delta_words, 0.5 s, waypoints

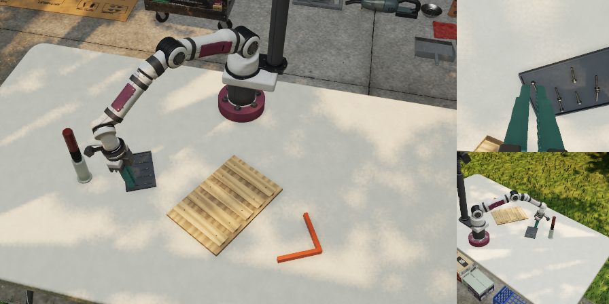R -294 1211 869, 17 98 -3, 19 0 98, 8. Camera 1241, 1 77 63, 100 -1 0

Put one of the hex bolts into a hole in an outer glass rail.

R left 2 down 7 ccw 4 open 1
